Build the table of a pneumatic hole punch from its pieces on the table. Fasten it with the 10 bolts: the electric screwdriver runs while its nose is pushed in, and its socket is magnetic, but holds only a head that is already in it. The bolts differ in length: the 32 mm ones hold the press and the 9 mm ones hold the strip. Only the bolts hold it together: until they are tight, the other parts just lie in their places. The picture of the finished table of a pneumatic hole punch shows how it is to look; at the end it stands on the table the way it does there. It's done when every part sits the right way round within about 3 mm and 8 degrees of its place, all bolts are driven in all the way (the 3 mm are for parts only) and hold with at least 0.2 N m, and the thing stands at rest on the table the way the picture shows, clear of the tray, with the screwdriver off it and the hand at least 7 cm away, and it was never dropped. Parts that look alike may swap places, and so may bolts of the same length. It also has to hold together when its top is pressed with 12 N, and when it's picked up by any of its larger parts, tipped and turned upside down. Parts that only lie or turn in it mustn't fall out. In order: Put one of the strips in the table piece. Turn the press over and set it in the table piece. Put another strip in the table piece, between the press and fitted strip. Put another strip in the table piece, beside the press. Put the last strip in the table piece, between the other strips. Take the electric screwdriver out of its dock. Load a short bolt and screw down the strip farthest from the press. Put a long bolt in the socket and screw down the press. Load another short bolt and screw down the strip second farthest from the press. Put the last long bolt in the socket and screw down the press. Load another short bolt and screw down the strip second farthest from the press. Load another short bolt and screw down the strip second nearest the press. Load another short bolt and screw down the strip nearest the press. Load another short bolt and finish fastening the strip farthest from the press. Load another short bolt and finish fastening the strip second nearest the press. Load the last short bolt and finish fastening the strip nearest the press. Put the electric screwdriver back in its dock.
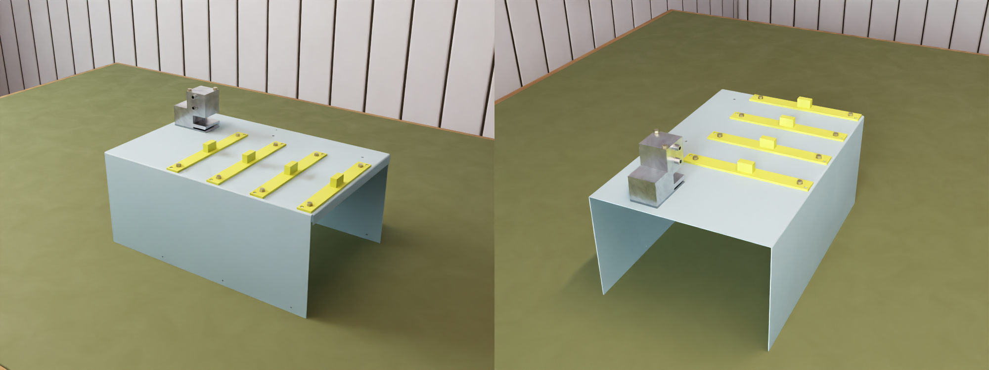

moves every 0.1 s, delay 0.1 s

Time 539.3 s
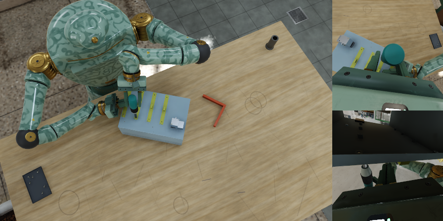C572 R461793362596476516494539592002e357773313 L464770346498580440400496498041e532746397

L499501498507501500500
L500501498506500500500
L500500499505500500500
hold
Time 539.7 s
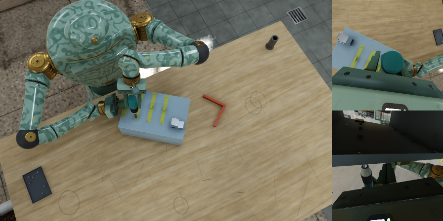C572 R461793362596476516494539592002e357773313 L464770345497586449400496498041e531745396

L500500500501500500500
L500500500500500500460
hold
hold
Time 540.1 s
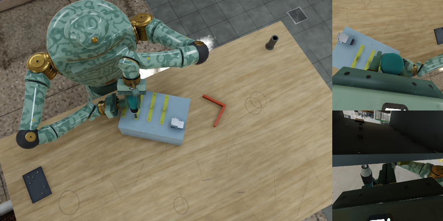C572 R461793362596476516494539592002e357773313 L464770345498587450400496498033e531745396

hold
hold
hold
hold
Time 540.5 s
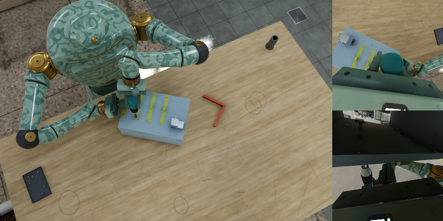C572 R461793362596476516494539592002e357773313 L464770345498586449400496498033e531745396

hold
hold
hold
hold
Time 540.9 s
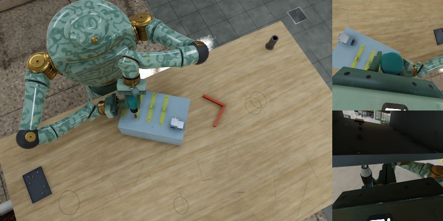C572 R461793362596476516494539592002e357773313 L464770345498586449400496498033e530745396

hold
L500499501
hold
hold
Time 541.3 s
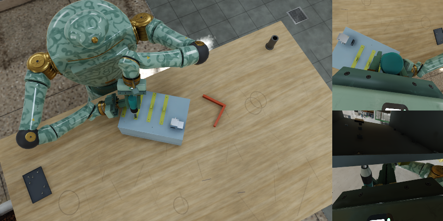C572 R461793362596476516494539592002e357773313 L464770345498586449400496498033e531745396

L499499501
hold
L500500501
L500499501
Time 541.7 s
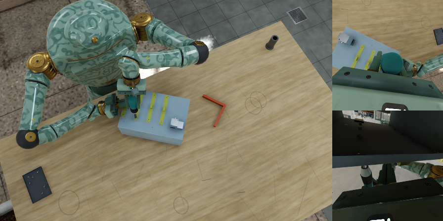C572 R461793362596476516494539592002e357773313 L464770345498586449400496498032e530745396

hold
L500499501
hold
hold
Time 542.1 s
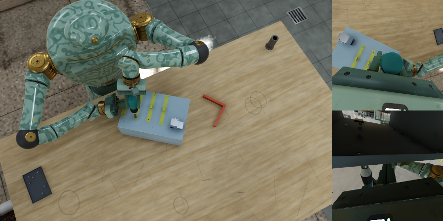C572 R461793362596476516494539592002e357773313 L464770345498586449400496498033e531745396

hold
hold
L500500501
hold
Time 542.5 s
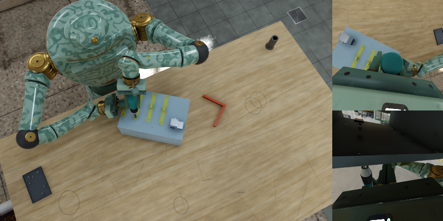C572 R461793362596476516494539592002e357773313 L464770345497586449400496498033e531745396

hold
hold
hold
R500498500
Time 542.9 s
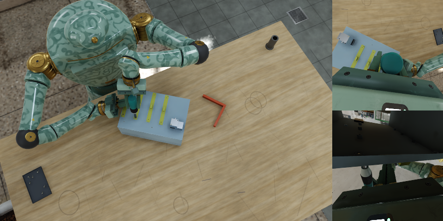C572 R461793362596476516494539592002e357773313 L464770345497586449400496498033e531745396

R500495500
R501491501
R500487501
R500483500
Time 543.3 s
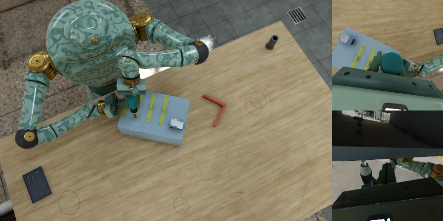C572 R461790362596476516494539592002e357772313 L464770345498586449400496498033e530745396

R500480500
R500481501
R501485502 L500500501
R500489501
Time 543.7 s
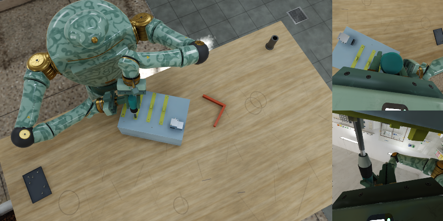C572 R461781362596476516494539592002e356765313 L464770345498586449400496498032e531745396

R500493500
hold
hold
hold
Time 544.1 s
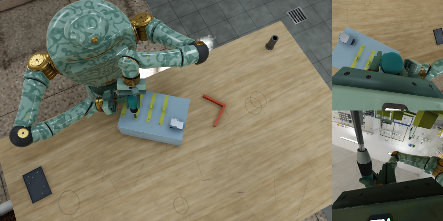C572 R461780362596476516494539592002e356763313 L464770345497586449400496498033e531745396

hold
hold
hold
hold
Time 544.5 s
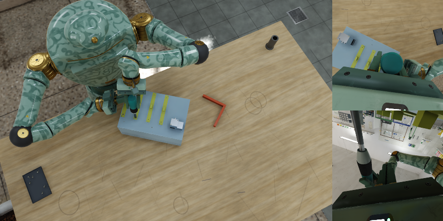C572 R461780362596476516494539592002e356763313 L464770345497586449400496498033e531745396

hold
hold
hold
hold
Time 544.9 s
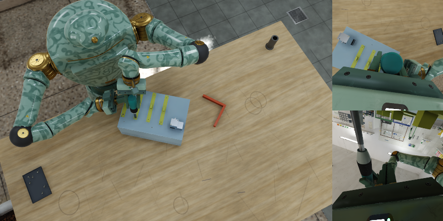C572 R461780362596476516494539592002e356763313 L464770345497586449400496498033e531745396

hold
hold
hold
hold
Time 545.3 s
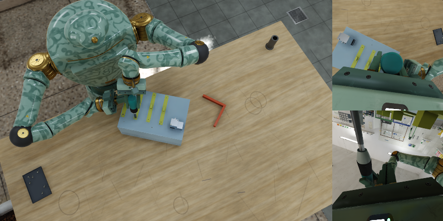C572 R461780362596476516494539592002e356763313 L464770345497586449400496498033e531745396

hold
hold
R500499501
hold
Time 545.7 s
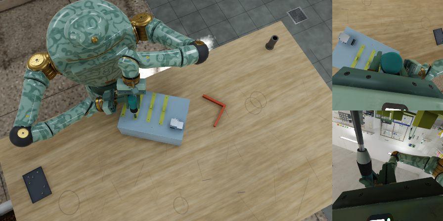C572 R461780362596476516494539592002e356763313 L464770345497586449400496498033e531745396

hold
hold
hold
hold
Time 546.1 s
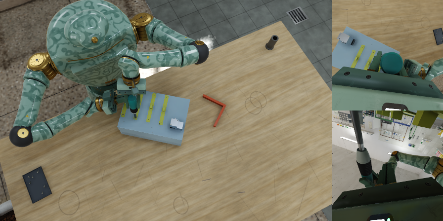C572 R461780362596476516494539592002e356763313 L464770345497586449400496498033e531745396

hold
hold
hold
hold
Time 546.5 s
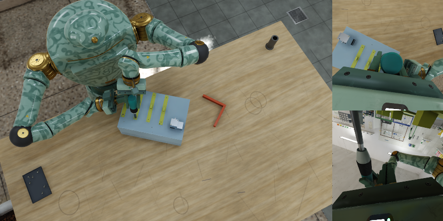C572 R461780362596476516494539592002e356763313 L464770345497586449400496498033e531745396

hold
hold
hold
hold
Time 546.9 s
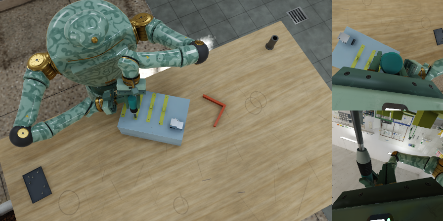C572 R461780362596476516494539592002e356763313 L464770345498586449400496498033e530744396

hold
hold
hold
hold
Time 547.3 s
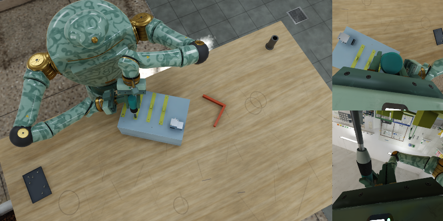C572 R461780362596476516494539592002e356763313 L464770345497586449400496498033e531745396

hold
hold
hold
hold
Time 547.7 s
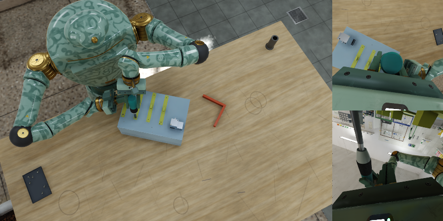C572 R461780362596476516494539592002e356763313 L464770345498586449400496498033e531745396

hold
hold
L500501500
hold
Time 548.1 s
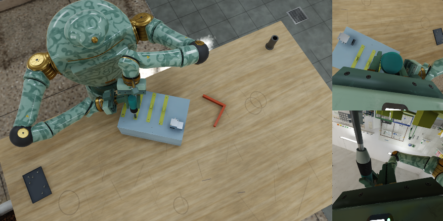C572 R461780362596476516494539592002e356763313 L464770345498586449400496498033e531745396

hold
hold
hold
L500500501
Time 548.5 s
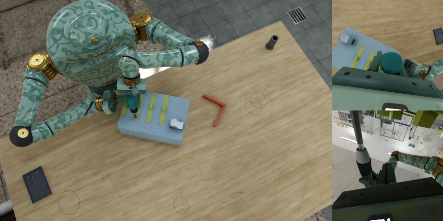C572 R461780362596476516494539592002e356763313 L464770345498586449400496498033e530745396

hold
hold
L500501500
hold
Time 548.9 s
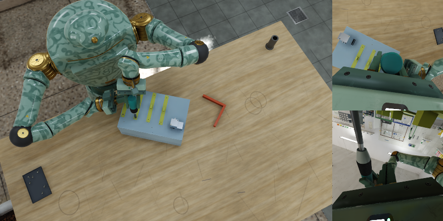C572 R461780362596476516494539592002e356763313 L464770345498586449400496498033e530744396

hold
R500500500
hold
hold
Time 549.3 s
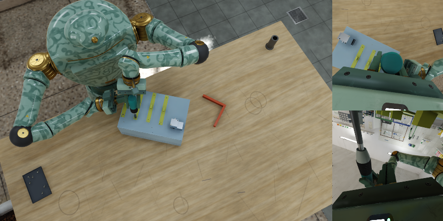C572 R461780362596476516494539592002e356763313 L464770345497586449400496499033e531745396

L500502500
L501501500
hold
hold
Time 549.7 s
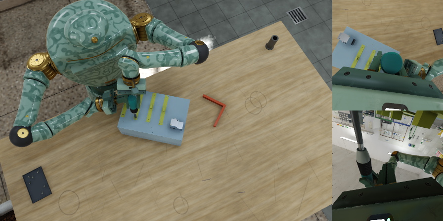C572 R461780362596476516494539592002e356763313 L464770345497586449400496498033e531745396

hold
L500501501
hold
hold
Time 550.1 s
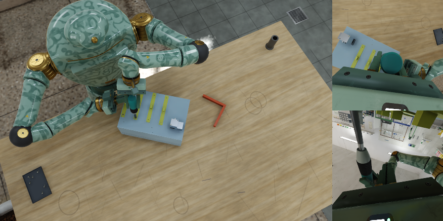C572 R461780362596476516494539592002e356763313 L464770345498586449400496498033e531744396

hold
hold
hold
L500502500
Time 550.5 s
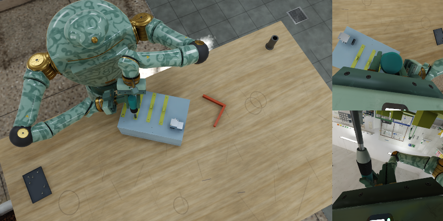C572 R461780362596476516494539592002e356763313 L464770345498586449400496498033e531745396

L500501500
hold
hold
hold
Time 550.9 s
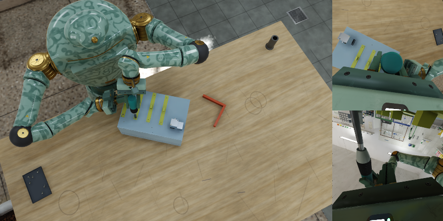C572 R461780362596476516494539592002e356763313 L464770345498586449400496498032e530744396

hold
L501502500
L500501500
hold
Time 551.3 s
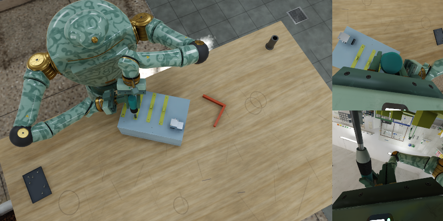C572 R461780362596476516494539592002e356763313 L464770345498586449400496498033e531745396

hold
hold
hold
hold
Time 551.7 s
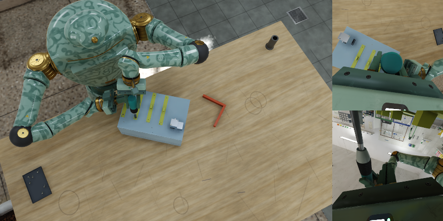C572 R461780362596476516494539592002e356763313 L464770345498586449400496498033e530744396

hold
hold
hold
hold
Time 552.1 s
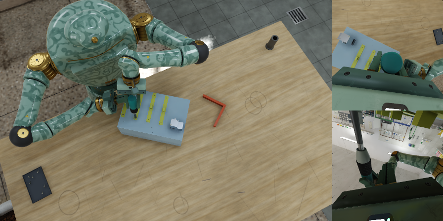C572 R461780362596476516494539592002e356763313 L464770345498586448400496498033e531745396

hold
hold
hold
hold
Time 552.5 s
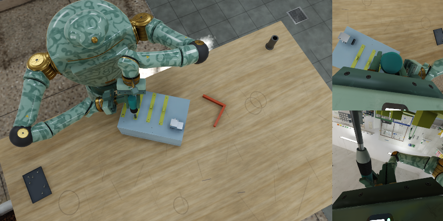C572 R461780362596476516494539592002e356763313 L464770345498586449400496498033e530744396

hold
L500502500
L501502500501500501500
L500501500
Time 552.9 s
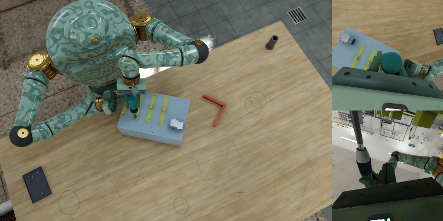C572 R461780362596476516494539592002e356763313 L464770345497586449400496498033e530744396

hold
hold
hold
hold
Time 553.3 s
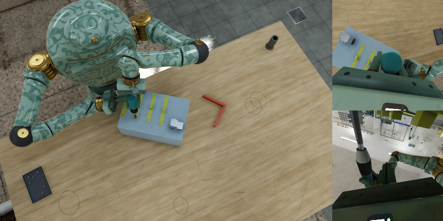C572 R461780362596476516494539592002e356763313 L464770345498586449400496498033e531744396

hold
hold
hold
hold
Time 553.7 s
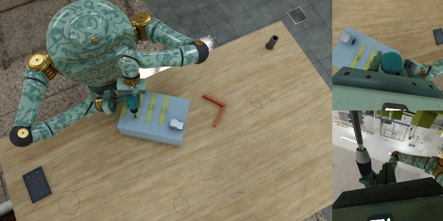C572 R461780362596476516494539592002e356763313 L464770345498586449400496498033e531745396

R501501500500500501500 L500502501
R502502501499500503500 L500501501
R504506501499500505500
R506510501499500508500
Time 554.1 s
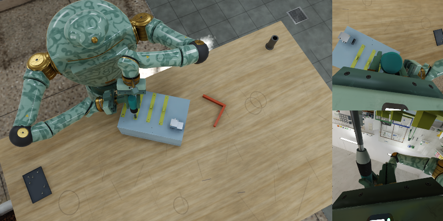C572 R462780362596479516493540591002e356762313 L464770345498586449400496497033e530744396

R507513501498500511500e511479501
R508516501497500514500
R509517501497500515500
R509516502497500515500
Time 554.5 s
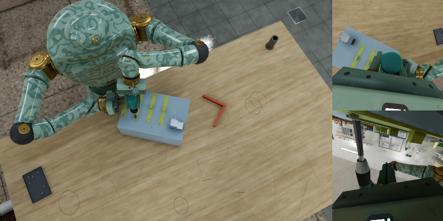C572 R465787363598496517486541590002e361755314 L464770345498586449400496498033e531744396

R508516502498500514500 L500502500
R506514501498500512500 L500501500
R505510501498500509500
R504506501499500506500
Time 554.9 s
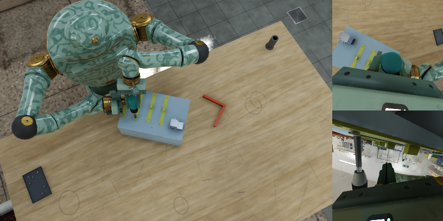C572 R469793363597517517478540589002e369742317 L464770345498586449400496498033e530744396

R502503501499500504500
hold
hold
R500500500
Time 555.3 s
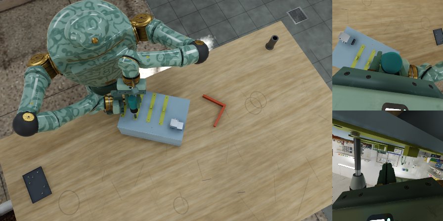C572 R469794364596520517476540588002e371740318 L464770345498586449400496498033e531745396

hold
hold
hold
hold
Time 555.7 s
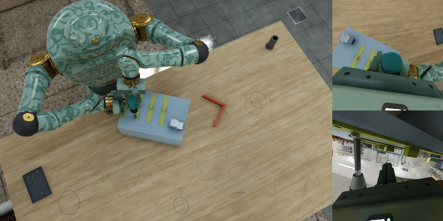C572 R469794364596520517476540588002e371740318 L464770345497586449400496499033e531745396

hold
hold
hold
hold
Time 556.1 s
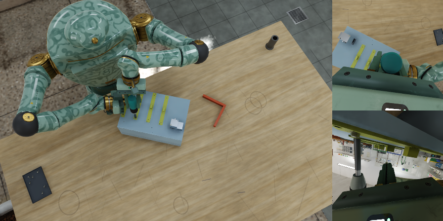C572 R469794363597520517476540588002e371740318 L464770345498586449400496498033e530744396

hold
hold
L500502500
hold
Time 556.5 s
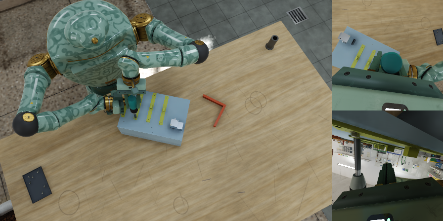C572 R469794363597520517476540588002e371740318 L464770345498586449400496498033e530744396

L500501501
hold
hold
hold
